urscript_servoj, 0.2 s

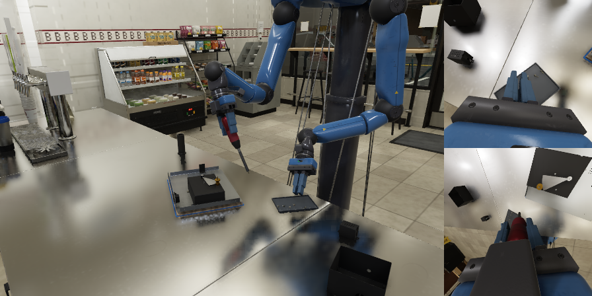R joints -6 21 99 25 -112 18, 546 -83 276, 5 40 -92, -2 -92 -40, 36. L joints -39 -16 94 -47 -63 -118, 413 135 67, 65 32 -69, 21 -95 -24, 9. Torso joints 778. Base. Camera 1241 693 597, -61 -72 -35, -76 65 -3
servoj([-0.0997, 0.3608, 1.7271, 0.4322, -1.9576, 0.3205]) # right
rq_move(157) # right
servoj([-0.6819, -0.2758, 1.6352, -0.8237, -1.1078, -2.0566]) # left
rq_move(232) # left
set_torso([0.778])
set_base([0.000, 0.000, 0.0000])

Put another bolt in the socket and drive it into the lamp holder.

servoj([-0.0416, 0.3863, 1.7147, 0.3104, -1.9610, 0.2731]) # right
rq_move(254) # right
servoj([-0.6362, -0.2200, 1.6524, -0.6599, -1.2338, -1.9751]) # left
rq_move(230) # left
